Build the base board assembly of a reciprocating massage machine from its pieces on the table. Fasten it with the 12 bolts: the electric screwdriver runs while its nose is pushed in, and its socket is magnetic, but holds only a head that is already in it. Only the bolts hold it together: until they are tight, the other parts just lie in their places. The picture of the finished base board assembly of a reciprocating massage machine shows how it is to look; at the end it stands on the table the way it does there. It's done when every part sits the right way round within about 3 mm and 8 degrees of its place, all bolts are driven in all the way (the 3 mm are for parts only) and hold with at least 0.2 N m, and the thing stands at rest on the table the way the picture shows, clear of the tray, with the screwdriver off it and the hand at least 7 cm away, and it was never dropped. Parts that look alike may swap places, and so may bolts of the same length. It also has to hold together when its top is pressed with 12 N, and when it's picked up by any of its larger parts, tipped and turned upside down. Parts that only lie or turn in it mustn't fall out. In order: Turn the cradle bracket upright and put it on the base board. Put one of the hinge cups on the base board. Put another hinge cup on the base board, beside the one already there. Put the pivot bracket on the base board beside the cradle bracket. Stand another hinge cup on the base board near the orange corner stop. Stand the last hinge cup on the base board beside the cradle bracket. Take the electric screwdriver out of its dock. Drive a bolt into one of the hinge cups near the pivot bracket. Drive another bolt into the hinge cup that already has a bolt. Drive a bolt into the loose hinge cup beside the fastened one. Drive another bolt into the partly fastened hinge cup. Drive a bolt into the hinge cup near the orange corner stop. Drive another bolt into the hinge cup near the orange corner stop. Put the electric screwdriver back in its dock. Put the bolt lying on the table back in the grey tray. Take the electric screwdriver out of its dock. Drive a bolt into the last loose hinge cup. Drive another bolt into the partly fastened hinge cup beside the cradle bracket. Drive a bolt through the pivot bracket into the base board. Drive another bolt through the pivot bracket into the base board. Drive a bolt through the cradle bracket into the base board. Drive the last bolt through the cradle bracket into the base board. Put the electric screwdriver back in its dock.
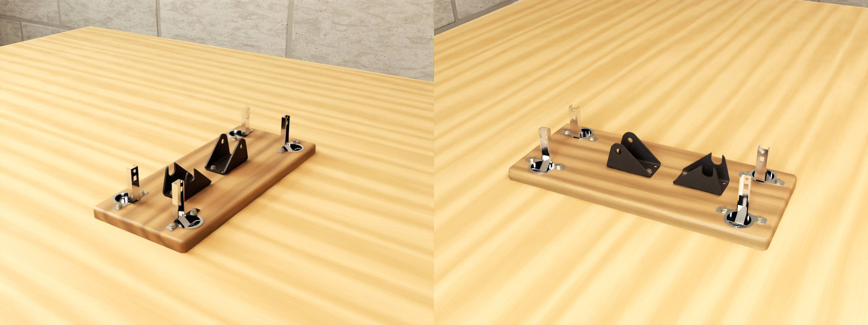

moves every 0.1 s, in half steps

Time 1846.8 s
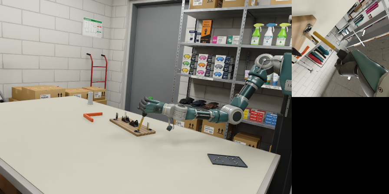C511 R498566548434482573426503433000t535564603i520538567m506537568r491533563l478532560e628572553

hold
hold
hold
hold
hold
hold
hold
hold
hold
Rm500507492r499510490
hold
hold
hold
hold
hold
Ri501509490r499511491
hold
hold
hold
hold
hold
hold
hold
hold
Rm500508493
hold
hold
hold
hold
hold
hold
hold
hold
hold
hold
hold
hold
Ri501509489
hold
Rm499507492
hold
hold
hold
hold
hold
hold
hold
hold
Rm500508492
hold
hold
hold
hold
hold
hold
Rm500508493
hold
hold
hold
hold
hold
hold
hold
hold
Rr498510491
hold
hold
hold
Rm500507492
hold
hold
hold
Rr499511491
hold
hold
hold
hold
hold
hold
hold
hold
hold
hold
Rr499510490
hold
hold
Rm500508493
hold
hold
hold
Rr499511491
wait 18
Rm499507492
hold
hold
Ri500509490
hold
hold
Rm500508492
hold
Rl501508487
hold
Ri501509489
hold
hold
Rm500508493
Rl500508488
hold
hold
hold
hold
hold
hold
hold
hold
hold
Ri501509490
hold
hold
hold
hold
hold
hold
hold
hold
hold
Rl501509489
Rm500507492
hold
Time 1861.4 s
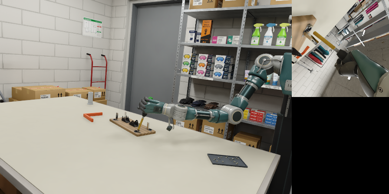C511 R498566548434482573426503433000t535564603i520538567m506536567r491533563l478532560e628572553

hold
Rl500508488
hold
hold
hold
hold
Ri501509489
hold
hold
hold
hold
Rm500508493
hold
hold
hold
hold
Rl500508489
hold
hold
hold
hold
hold
hold
Rl500508488
hold
hold
hold
Rm500507492
hold
hold
hold
Rr498510490
hold
hold
hold
hold
hold
hold
Rr499511491
hold
hold
Rm499508493
hold
hold
hold
hold
hold
hold
hold
Rm500508492
hold
hold
hold
hold
hold
hold
Rm501507492r499510491
hold
hold
hold
hold
Rm500508493
hold
Rm499508493
hold
hold
hold
hold
hold
hold
hold
hold
hold
hold
Rm500507492r500511491l501508488
hold
hold
hold
hold
Rr499510490
hold
Rr498510490
Rl500508488
hold
hold
Rr499511491
Rm500508493
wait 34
Rm499507492
hold
hold
hold
hold
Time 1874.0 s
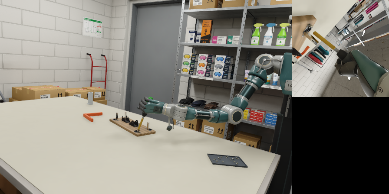C511 R498566548434482573426503433000t535564603i520538567m505536567r490533563l478532560e628572553

Rm500508492
hold
hold
Rr498511491
hold
Ri500509490
Rm500508493
hold
hold
hold
hold
hold
Ri501509489
Rr499511491
hold
hold
hold
Rm500507492
hold
hold
hold
hold
Ri501509489
hold
Rr499510490
hold
hold
hold
hold
hold
hold
hold
Rm500508493r499511491
Ri502509490
hold
hold
hold
hold
Ri501509490
hold
hold
Ri500509489
hold
hold
hold
Rl500508489
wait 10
Rm500507492
hold
hold
hold
hold
hold
hold
hold
Rl501508488
hold
hold
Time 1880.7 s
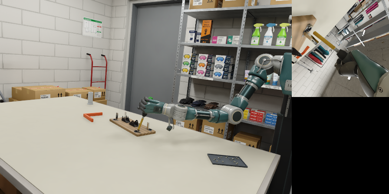C511 R498566548434482573426503433000t535564603i520538567m505536567r491533563l478532560e628572553

Ri501509490
hold
Rl500508488
Rm499508493
hold
hold
hold
hold
hold
Ri501509489
hold
Rm500508492
hold
hold
hold
hold
hold
hold
hold
Rm500508492
hold
hold
Rr498510491
hold
hold
hold
hold
hold
hold
hold
hold
Rr499511491
hold
hold
hold
hold
hold
hold
hold
hold
Rm501508493
hold
Rr499510490
hold
hold
Rm499507492
hold
hold
Rr499511491
hold
hold
Rm500508493
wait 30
Ri500509489m500507492
hold
hold
hold
hold
hold
hold
hold
hold
hold
hold
Ri501509490
Rm499508493
hold
hold
hold
hold
hold
hold
Rm500508492
Ri501509489
hold
hold
hold
hold
Rm500508492
Rr498510491
hold
hold
hold
hold
hold
hold
hold
Rr499511491
hold
hold
hold
Rm501508492
hold
hold
hold
hold
Rm500508493
hold
Rm499508493
hold
Rr499510491
hold
hold
hold
hold
hold
Rm500507492
hold
hold
hold
hold
hold
hold
hold
hold
hold
hold
hold
hold
Rr500510490
Rm500508493
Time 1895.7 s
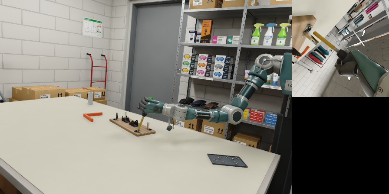C511 R498566548434482573426503433000t535564603i520538567m505537568r491533563l478532560e628572553

hold
hold
hold
Rr499511491
hold
hold
Rr498510491
hold
hold
hold
hold
hold
hold
Ri502509489
hold
hold
Ri501509489
hold
hold
hold
hold
hold
Ri500509489
Rm499507492
hold
Rr499511491
hold
hold
Rm500508492
hold
hold
hold
hold
hold
hold
hold
Ri501509489m500508493
hold
hold
hold
hold
hold
hold
hold
hold
hold
hold
Rm501507492
hold
Rr499510490
hold
hold
Rm500508493
hold
Ri501509490m499508493
hold
Rr499511491
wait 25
Rl500508489
hold
hold
Ri501509489m500507492
hold
hold
hold
hold
Rr498510491
hold
hold
hold
hold
hold
hold
Rm500508493
hold
Rr499511491
hold
Rl500508488
hold
hold
hold
hold
hold
hold
Rl501508488
Ri500509489
hold
hold
hold
Rr499510491
hold
hold
Rm500507492
Ri501509489
hold
Rl500508488
hold
hold
hold
hold
hold
hold
hold
hold
hold
hold
Rm500508493
hold
hold
hold
Rr500510490
hold
hold
hold
hold
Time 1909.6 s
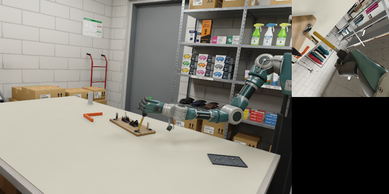C511 R498566548434482573426503433000t535564603i520538567m506537568r491533563l478532560e628572553

Ri501509490r499511491
hold
hold
Rr498510491
hold
hold
Rm499507492
hold
Ri501509489
hold
hold
hold
hold
hold
hold
Rm500508493
hold
hold
hold
hold
hold
Rr499511491
hold
hold
Rm500508492
hold
hold
hold
hold
hold
hold
hold
hold
hold
hold
hold
hold
hold
Rm501508492r499510490
hold
hold
hold
Rm500508493
hold
Rm499508493
hold
Rr499511491
hold
hold
hold
hold
hold
hold
hold
hold
hold
hold
hold
hold
hold
Rm500507492
hold
hold
hold
hold
hold
hold
hold
hold
hold
Rm500508493
hold
hold
hold
hold
hold
Rr498510491
hold
hold
hold
hold
hold
hold
hold
Rr499511491
hold
hold
hold
hold
Ri500509490
hold
hold
hold
hold
hold
hold
Ri501509489
hold
Rm499507492
hold
hold
hold
hold
hold
hold
Rm500508492
hold
Rl501509488
Rr499510491
Ri501509489
hold
Rm500508493l500508488
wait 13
Rm501507492
hold
hold
Rr499510490
hold
Rm500508492
hold
Rm499508493
hold
Rr499511491
hold
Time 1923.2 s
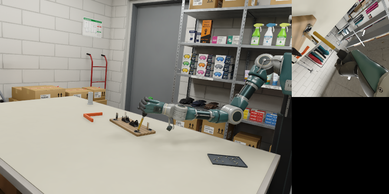C511 R498566548434482573426503433000t535564603i520538567m505536567r490533563l478532560e628572553

hold
hold
Rl500508488
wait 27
Ri502509490
Rm500508492
hold
hold
Rr498511491
Ri501509489
hold
Ri500509489
hold
hold
hold
hold
hold
hold
hold
hold
Rr499511491
hold
hold
hold
hold
hold
hold
hold
hold
Rm500508493
hold
Ri501509490
hold
hold
hold
hold
hold
hold
hold
hold
hold
hold
hold
Rr499510490
Ri501509489m500507492
hold
hold
hold
hold
Rr499511491
hold
hold
hold
hold
hold
hold
hold
hold
hold
hold
Rm499508493
hold
hold
Rm500508493
hold
hold
hold
hold
hold
hold
hold
hold
hold
hold
hold
Ri500509490
hold
hold
hold
hold
hold
hold
hold
Ri501509489
Rm500507492
hold
hold
hold
hold
hold
hold
hold
hold
Rl501509489
hold
hold
hold
Rm500508493
hold
Ri501509489l500508488
hold
Rr498511491
hold
hold
hold
hold
hold
hold
Rl500508488
hold
hold
hold
hold
Rr499510491
hold
hold
Rm500507492
hold
hold
hold
hold
hold
hold
hold
Rr500510490
hold
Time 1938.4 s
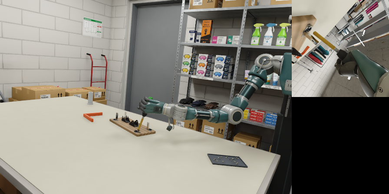C511 R498566548434482573426503433000t535564603i520538567m506536567r491533563l478532560e628572553

hold
hold
hold
Rm500508493r499511491
hold
hold
hold
Rr498510491
hold
hold
hold
hold
hold
hold
hold
Rm499508492
hold
hold
hold
hold
hold
Rr499511491
hold
hold
Rm500508493
hold
hold
hold
hold
hold
hold
hold
hold
hold
Rm500507492
hold
hold
hold
hold
hold
hold
hold
hold
hold
hold
Rm501508493
hold
hold
hold
Rm500508493
hold
hold
Rm499508492
hold
hold
hold
hold
Rr499510490
hold
hold
hold
hold
hold
hold
hold
Rr499511491
hold
hold
hold
hold
Rl500508487
hold
hold
Rl500508488
hold
Rm500508493
Ri501509490
hold
hold
hold
hold
hold
hold
hold
hold
Rl501509488
hold
hold
hold
hold
hold
hold
hold
hold
Rl500508488
hold
hold
hold
hold
hold
Rm500507492l500508489
hold
hold
hold
Rr498511491
hold
hold
hold
hold
Ri501509489m500508493
hold
hold
hold
hold
hold
hold
hold
Rr499510491
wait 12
Rm499507492
hold
hold
Rr500511491
hold
hold
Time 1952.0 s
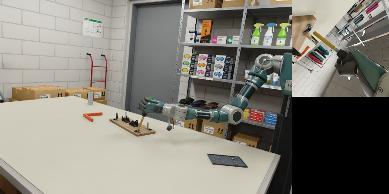C511 R498566548434482573426503433000t535564603i520538567m505537568r491533563l478532560e628572553

hold
hold
Rm500508493r499510490
hold
hold
Ri500509489r498510491
hold
hold
hold
hold
hold
Ri501509489
hold
Rl501508488
hold
Rm500507492
hold
hold
Rr499511491l500508488
hold
hold
hold
hold
hold
hold
hold
hold
hold
Ri501509489
Rm501508493
hold
hold
Rm500508493
hold
hold
hold
Rm499508493
hold
hold
hold
hold
hold
hold
hold
hold
hold
Rm500507492
hold
hold
hold
hold
hold
hold
hold
hold
Rm500508493
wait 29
Rm500507492r499510490
hold
hold
hold
hold
hold
Ri501509490
Rr499511491
hold
hold
hold
hold
hold
Rm499508493
hold
hold
Rm500508493
hold
hold
hold
hold
hold
hold
hold
hold
hold
Rr498511491
hold
hold
hold
hold
hold
hold
hold
hold
Ri501509489m500507492
hold
hold
hold
Rr499511491
hold
hold
hold
hold
hold
Rm500508493
hold
hold
hold
hold
hold
hold
hold
hold
hold
hold
hold
hold
hold
hold
hold
Rr499510490
hold
hold
hold
hold
hold
hold
Rr499511491
hold
hold
hold
Ri500509489
hold
hold
hold
hold
hold
hold
Ri501509489
Rm500507492
hold
hold
hold
hold
hold
hold
hold
hold
hold
hold
hold
hold
hold
Rm499508493
hold
hold
Rm500508493
hold
hold
hold
hold
hold
hold
hold
Ri501509489
Rr498510491
hold
hold
hold
hold
hold
hold
hold
hold
Rr499511491
Rm500507492
hold
hold
hold
hold
hold
hold
hold
hold
hold
hold
hold
hold
Rr499511491
Rm500508493
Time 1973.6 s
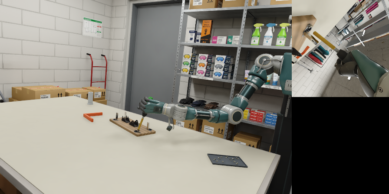C511 R498566548434482573426503433000t535564603i520538568m506537568r491533563l478532560e628572553

hold
hold
hold
hold
hold
hold
hold
hold
hold
Ri502509490
hold
hold
hold
Ri501509490
hold
hold
hold
Ri500509490
hold
hold
hold
hold
Ri501509489
hold
hold
hold
Rr499510490
hold
hold
hold
hold
hold
hold
hold
Rr499511491
hold
hold
hold
hold
hold
Rm500507492
hold
hold
hold
hold
hold
hold
hold
Rr498510491
hold
hold
hold
Rm499508493
hold
hold
hold
Rl501509489
hold
Rm500508493r499511491
hold
Rl500508488
hold
hold
hold
hold
Rm500507492
hold
hold
hold
Rl500508488
hold
hold
hold
Rr499510491
hold
hold
hold
hold
hold
hold
hold
Rm501508493
hold
hold
hold
Rm500508493
Rr499510490
hold
Rm499508492
hold
hold
hold
hold
hold
hold
Rr499511491
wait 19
Rm500508493
hold
hold
Rl500508487
hold
hold
hold
Rl500508488
hold
hold
hold
hold
hold
Rm500507492
hold
hold
Rr498510491
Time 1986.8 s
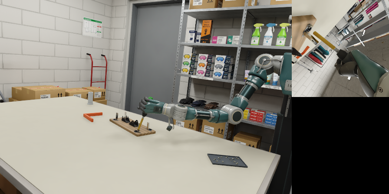C511 R498566548434482573426503433000t535564603i520538567m506536567r490533563l478531560e628572553

hold
hold
hold
Rm500508493
hold
hold
hold
Rl501509488
Rr499511491
hold
hold
hold
hold
hold
hold
hold
hold
hold
hold
hold
Rl500508489
hold
hold
hold
hold
hold
hold
hold
Rr499511491
hold
hold
Rm499508492
hold
hold
Rl500508488
hold
hold
hold
hold
hold
hold
Rm500508493
hold
hold
hold
hold
hold
hold
hold
hold
Rr499510490
hold
Rm501507492
hold
hold
hold
Rm500508493
Rr499511491
hold
Rm499508493
hold
hold
hold
hold
hold
hold
hold
hold
hold
hold
hold
hold
hold
Rr498511491
hold
Rm500507492
hold
hold
hold
hold
hold
hold
hold
hold
hold
Rm500508493
Rr499511491
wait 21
Rr499510490
hold
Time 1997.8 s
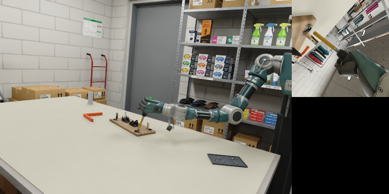C511 R498566548434482573426503433000t535564603i520538567m506536567r491533563l478532560e628572553

Rl501509488
hold
hold
hold
Rr499511491
hold
Rl500508488
hold
hold
hold
hold
hold
hold
hold
hold
hold
hold
Rm500507492
hold
hold
hold
hold
hold
hold
hold
hold
Rm499508493l500508489
hold
hold
hold
hold
hold
hold
hold
Rm500508493
hold
hold
Rl500508488
hold
hold
hold
hold
Rm500507492
hold
Rr498511491
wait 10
Ri500509490
Rr499511491
hold
hold
Rm500508493
Ri501509490
hold
hold
hold
hold
hold
hold
Ri501509489
hold
hold
Rr499510490
Rl501508488
hold
hold
hold
hold
hold
hold
Rr499511491
hold
Rl500508488
hold
hold
hold
hold
hold
hold
hold
hold
Rm500507492
hold
hold
hold
hold
Ri502509489
hold
hold
Ri501509489
Rm500508493
hold
hold
hold
hold
Ri500509489
hold
hold
hold
hold
hold
hold
hold
hold
Rm499508493
hold
hold
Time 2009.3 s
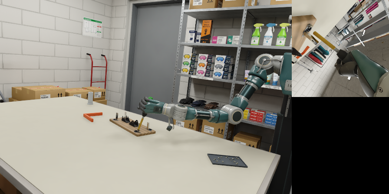C511 R498566548434482573426503433000t535564603i520538567m506536567r491533563l478532560e628572553

hold
hold
hold
hold
Ri501509489
hold
hold
Rm500507492r498510491
hold
hold
hold
hold
hold
hold
hold
hold
Rr499511491
Rm501508493
hold
hold
hold
Rm500508493
hold
hold
Rm499508493
hold
hold
hold
hold
hold
Rr499511491
hold
Rm500507492
hold
hold
hold
hold
hold
hold
hold
Ri501509490m500508493
hold
hold
hold
hold
hold
hold
hold
hold
hold
hold
Rr499510490
hold
hold
hold
Ri501509489
hold
hold
hold
Rr499511491
hold
hold
hold
hold
hold
hold
hold
hold
hold
hold
hold
hold
hold
hold
hold
hold
Rm499507492
hold
hold
hold
hold
Rr498511491
Ri500509489m500508493
hold
hold
hold
hold
hold
hold
Ri501509489
hold
hold
Rm501508492
Rr499511491
hold
hold
hold
hold
Rm499508492
hold
hold
hold
hold
hold
hold
Ri501509489
Rr499510491
Rm500508493
hold
hold
hold
hold
hold
hold
hold
hold
hold
hold
hold
hold
Rr499510490
hold
hold
hold
hold
hold
hold
Rr499511491
hold
hold
Rm500507492
hold
hold
hold
hold
hold
hold
Rm500508493
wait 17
Rl501509488
hold
hold
hold
Rl500508488
hold
hold
hold
Rm499508493
hold
hold
Rr498511491
hold
hold
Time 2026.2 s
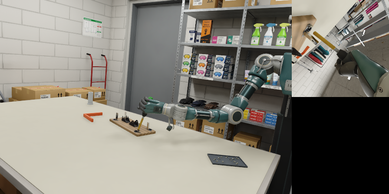C511 R498566548434482573426503433000t535564603i520538567m505536567r491533563l478532560e628572553

hold
hold
hold
hold
Rm500507492
hold
hold
Rr499511491
Rl500508488
hold
Rm500508493
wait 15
Rm501508492
Ri501509490
hold
hold
hold
Rm499508493
Rr499510491
hold
hold
hold
hold
hold
hold
hold
hold
hold
Ri501509489
Rm500507492
hold
hold
hold
hold
hold
hold
hold
hold
Rm500508493
hold
hold
hold
hold
hold
hold
hold
hold
hold
Rr499510490
hold
hold
hold
hold
hold
Rr499511491
hold
hold
hold
hold
hold
hold
hold
hold
hold
hold
hold
hold
Ri500509489m499508492
hold
hold
hold
hold
hold
hold
Ri501509489
Rm500508493
hold
hold
hold
hold
hold
hold
hold
hold
hold
hold
Rm500508492r498511491
hold
hold
Ri501509489
hold
hold
hold
Rl501509488
hold
hold
hold
Rr499511491l500508488
Rm501508493
hold
hold
hold
Rm500508492
hold
Rm499508492
hold
hold
hold
hold
hold
hold
hold
hold
Rm500508493
hold
hold
hold
hold
hold
hold
hold
Rl500508488
hold
hold
hold
hold
hold
hold
Rr499510490
hold
hold
hold
hold
hold
Rr499511491
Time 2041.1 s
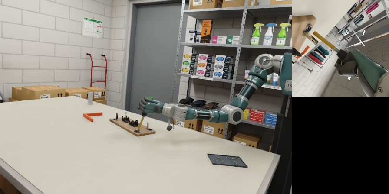C511 R498566548434482573426503433000t535564603i520538567m506537568r491533563l478532560e628572553

R500496500497500497500
R494498502495500493500
R492500506493500488500m500507492e494488466
R490504507490500482500
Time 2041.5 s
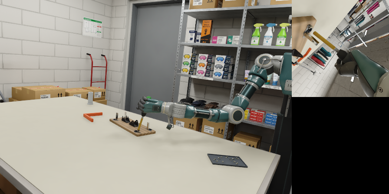C511 R496567549433489573426506433000t535564603i520538567m506536567r491533563l478532560e627571550

R487504505490500482500e486482471
R488504507490500482500e479484492
R487504510490500481500
R489504505490500482500
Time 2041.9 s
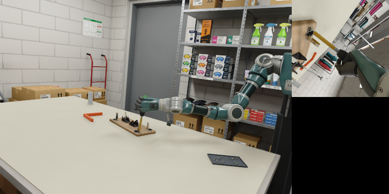C511 R493570550432503574427511433000t535564603i520538567m506536567r491533563l478532560e625568545

R493504503493500488500
R497500503495500493500
Rm499508493
hold
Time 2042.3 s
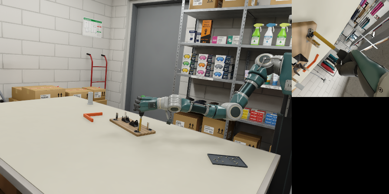C511 R492570551433508574427512432000t535564603i520538567m505536567r491533563l478532560e623566545

hold
hold
hold
hold
hold
Rm500508493
hold
hold
hold
hold
hold
hold
hold
hold
hold
hold
hold
Rm500508492
hold
hold
hold
hold
hold
hold
hold
hold
hold
hold
hold
hold
Rr498511491
hold
hold
hold
hold
hold
hold
hold
hold
Rr499511491
Rm500508493
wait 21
Rr499511491
hold
hold
hold
hold
hold
hold
hold
hold
Rl501509488
hold
hold
Rm500507492
hold
Rl500508488
hold
hold
hold
hold
hold
hold
hold
hold
hold
Rm499508493
hold
hold
hold
Rm500508493r499510490
hold
hold
hold
hold
hold
Rl500508488
hold
Rr499511491
hold
hold
hold
hold
hold
hold
hold
hold
hold
hold
Rr498510491
hold
hold
Ri502509490m500508492
hold
hold
hold
Ri501509490r499511491
hold
hold
hold
Ri500509489
hold
hold
hold
hold
hold
hold
hold
hold
hold
hold
hold
hold
hold
hold
hold
Rm500508493
hold
Ri501509489
hold
hold
hold
hold
hold
R502500499r499511491
R502502499
R503504501
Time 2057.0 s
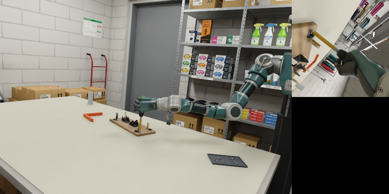C511 R492571551433508574428512432000t535564603i520538567m506537568r491533563l478532560e623566545

R504504500
R504504500499500498500
hold
R503500501
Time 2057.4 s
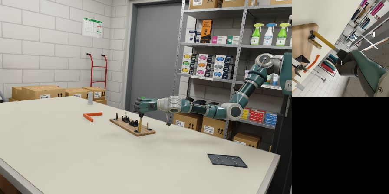C511 R492572551433508574428513432000t535564603i520538567m506537568r491533563l478532560e623566545

hold
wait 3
R504500498
hold
hold
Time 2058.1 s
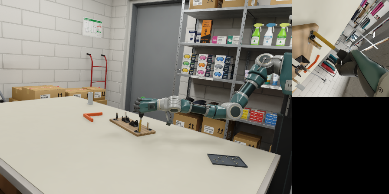C511 R491572551433509574428513432000t535564603i520538567m506537568r491533563l478532560e622566545

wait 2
R506500498m500507492
R507500495
R508500494
R508502494
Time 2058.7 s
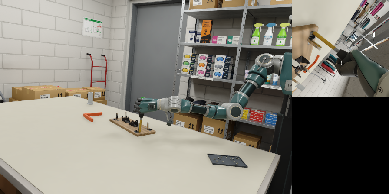C511 R492572550433509574428513432000t535564603i520538567m506536567r491533563l478532560e623566545

R508502494
R508500494
R508500494
R507500497
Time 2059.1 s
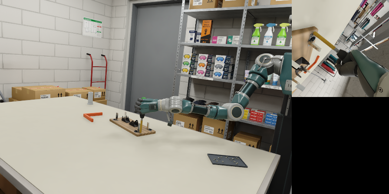C511 R493573549433509573428513432000t535564603i520538567m506536567r491533563l478532560e623566544

R507500497
R507500497
R507498495
R507496495
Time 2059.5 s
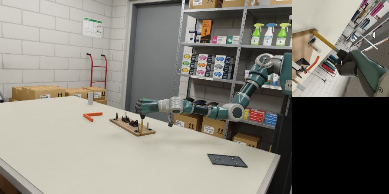C511 R494573548433509573428513432000t535564603i520538567m506536567r491533563l478532560e624567543

R507494495
R507486497
R507478497m499508493
R507476497
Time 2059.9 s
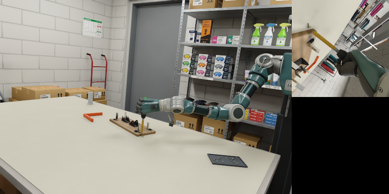C511 R495572547433509573428513432000t535564603i520538567m505536567r491533563l478532560e625567543

R506480498r499510490
R504486498m500508493
hold
hold
